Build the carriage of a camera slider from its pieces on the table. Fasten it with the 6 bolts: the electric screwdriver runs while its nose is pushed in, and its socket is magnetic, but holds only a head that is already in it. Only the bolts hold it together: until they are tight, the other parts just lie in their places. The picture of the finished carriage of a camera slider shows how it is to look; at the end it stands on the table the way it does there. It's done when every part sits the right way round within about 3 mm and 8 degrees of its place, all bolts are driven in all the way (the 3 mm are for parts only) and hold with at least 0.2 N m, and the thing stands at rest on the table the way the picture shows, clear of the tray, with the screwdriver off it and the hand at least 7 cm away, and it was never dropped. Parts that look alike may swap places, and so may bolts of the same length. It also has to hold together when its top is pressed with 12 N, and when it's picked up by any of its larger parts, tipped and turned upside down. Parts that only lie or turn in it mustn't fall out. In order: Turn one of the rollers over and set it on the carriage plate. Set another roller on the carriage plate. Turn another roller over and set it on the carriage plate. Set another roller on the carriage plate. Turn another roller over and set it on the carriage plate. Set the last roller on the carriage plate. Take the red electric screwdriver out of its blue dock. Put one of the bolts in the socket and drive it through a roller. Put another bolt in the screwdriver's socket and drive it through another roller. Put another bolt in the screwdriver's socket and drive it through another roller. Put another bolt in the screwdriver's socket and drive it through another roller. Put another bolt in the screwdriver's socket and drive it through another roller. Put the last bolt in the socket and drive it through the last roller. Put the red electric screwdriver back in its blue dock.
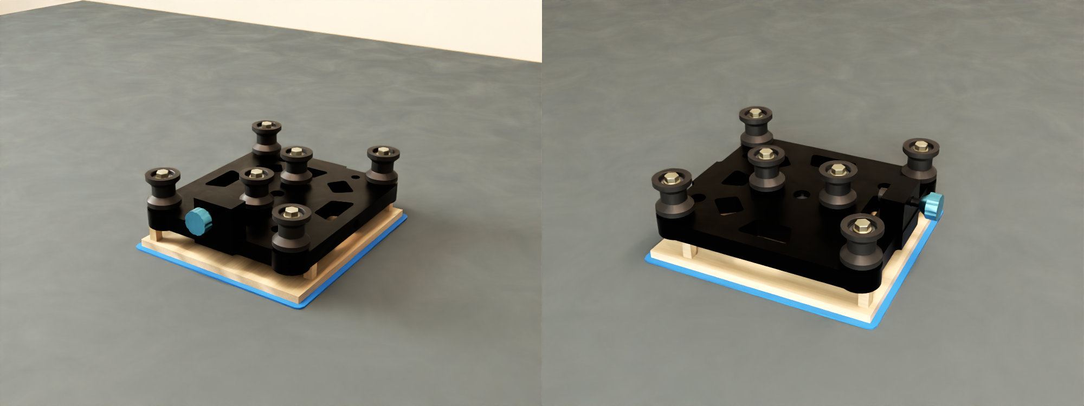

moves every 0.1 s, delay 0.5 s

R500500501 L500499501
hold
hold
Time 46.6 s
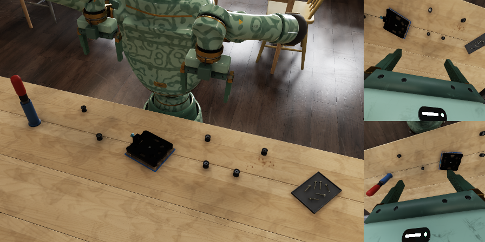C545 R438649468501600502596500471110e377603504 L519649416499600499596500471110e579613453

R500499500 L500500500
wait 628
B500507500
B500519500
B500532499
B500541500
B500545500
B500543499
B500534499
B500522500
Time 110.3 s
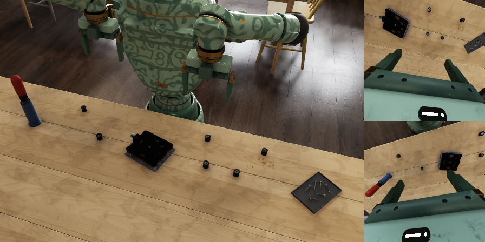C545 R440649467501600501596499471110e380603503 L521648415500600499596500471110e582613452

hold
hold
hold
hold
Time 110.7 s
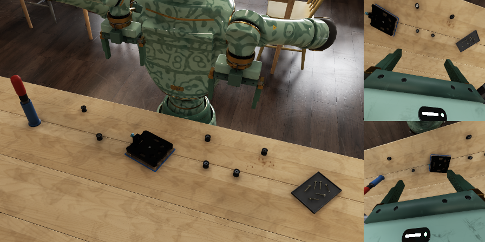C545 R459649462501600502596500471110e397603498 L539649410499600499596501471110e599613447

hold
hold
hold
hold
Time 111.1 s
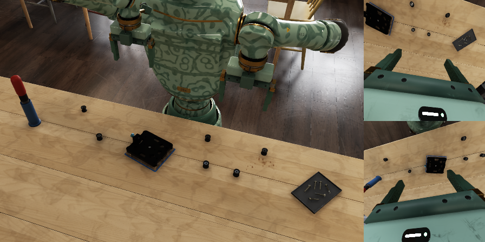C545 R463649460501600502596500471110e403603497 L544649408499600499596501471110e605613445

hold
hold
hold
hold
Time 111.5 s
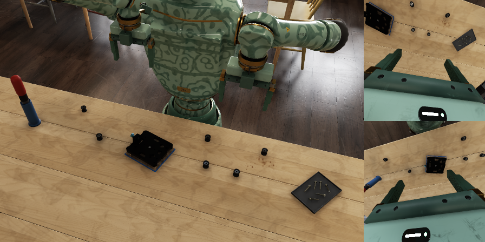C545 R464649460501600502596500471110e403603496 L545649408499600499596501471110e605613445

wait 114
L499500500499501500500
L498502499498502500500
L497503498497503501500e502500501
L496504497496505501500
L495504497494506501500e503501502
L494506495492508502500e504501502
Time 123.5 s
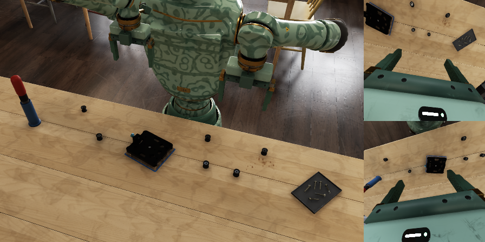C545 R463649460501600502596500471110e403603497 L544649408499600499596500471110e605613445

L492506493491510502500e505501502
L491505493489512502500e504501502
L489506492488514503500e505503502
L486506489486516503500e506504502
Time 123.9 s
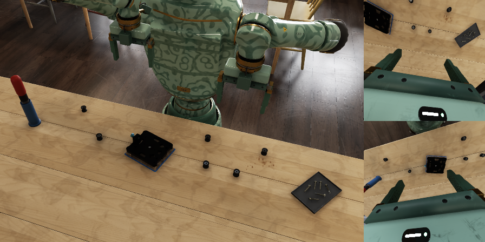C545 R463649460501600502596500471110e403603497 L543650407498600494594499466110e605613445

L484504489483518503500e505503502
L481502490481521502500e506504502
L478498489479523503500e506504502
L476495488477525503500e508505502
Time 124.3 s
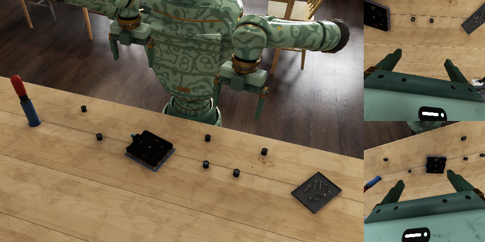C545 R463649460501600502596500471110e403603497 L539653404494598480587496452110e606614446

L474491490475527503500e508506503
L472487492473527503500e508507503
L471482492471527503500e509510503
L472476494469527503500e510510503
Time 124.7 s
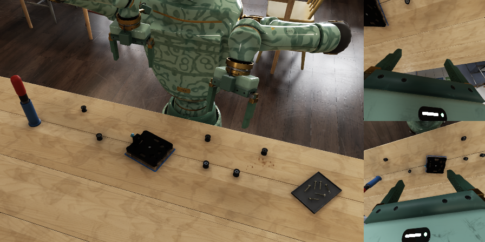C545 R463649460501600501596500471110e403604496 L531654398483590460571483432110e608615447

L474472498467526504500e512512503
L477467501466525505500
L480466504465524504500e513515504
L484467507463523503500
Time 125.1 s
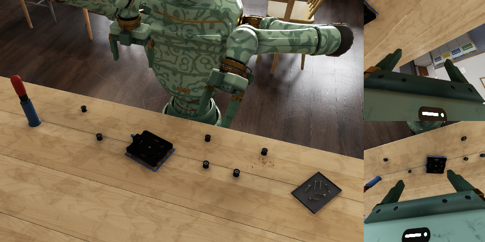C545 R463649460501600502596500471110e403604496 L519649394461570440542456421110e611617448

L487468513462523501500e513515506
L491471521461522500500
L494477528460522498500
L497485533459522495500
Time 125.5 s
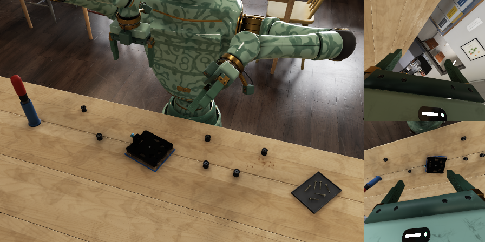C545 R463649460501600501596500471110e403603497 L508636394435537434517422440110e615622449

L500495537459521493500
L502506540459521491500
L505516542459521488500
L508527541460521486500e511510510
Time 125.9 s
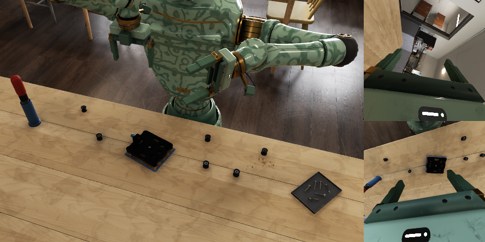C545 R463649460501600501596500471110e403604496 L502623402415504448503401488110e620628451

Re500498500 L511536539462521485500
L515546533464520482500e510513510
Re500495501 L521548531465520481500
L526558523468519479500e509512511
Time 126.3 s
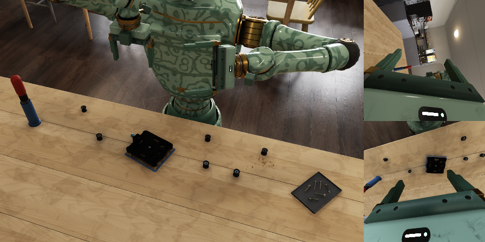C545 R463649460501600502596500471110e403604496 L502624419403494478495412547110e625634455

Re500496500 L530556518469519478500
L534560511472517476500e508511510
Re500497501 L538555507475516476500
L543556502478515475500e507510510
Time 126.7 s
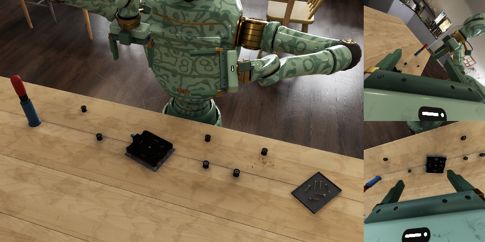C545 R463650460501600502596500471110e403604497 L508643435401514505498451587110e630637459

Re500495501 L545548499480514475500
L547545497483512475500e505507509
Re500497501 L547537495486511476500
L547534493488509476500e504507508
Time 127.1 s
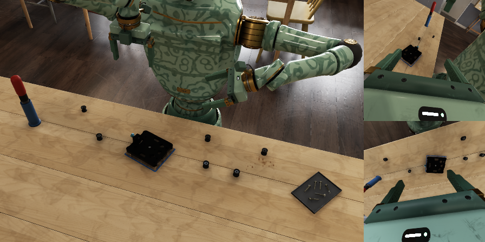C545 R463650460501600502596500471110e403604496 L522668441415550516513491599110e633640465

L546526492489508478500
L544523494492506479500
L541517494493505480500
L538513495494504482500
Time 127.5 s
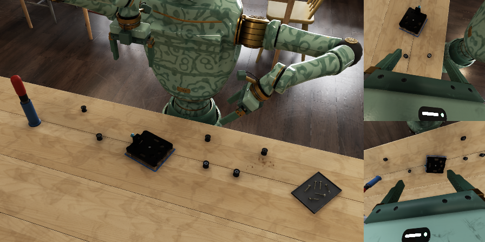C545 R463650460501600502596500471110e403603497 L543688440441579513533509594110e637642470

L534510496495503484500e502498506
L530507497497502486500
L526505498497502488500
L522504498498501490500
